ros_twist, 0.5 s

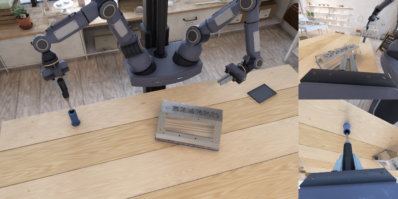R 324 -580 269, 35 16 -92, -41 91 0, 28. L 408 188 190, 25 -95 -16, -97 -25 1, 7. Base. Camera 1204 -411 1092, -64 17 -75, 27 96 -1

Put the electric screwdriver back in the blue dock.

right_twist: {linear: {x: -0.004, y: -0.002, z: -0.079}, angular: {x: 0.00, y: 0.00, z: 0.00}}
right_gripper: {position: 0.000}
left_twist: {linear: {x: 0.000, y: 0.000, z: 0.000}, angular: {x: 0.00, y: 0.00, z: 0.00}}
left_gripper: {position: 0.009}
cmd_vel: {linear: {x: 0.000, y: 0.000}, angular: {z: 0.000}}
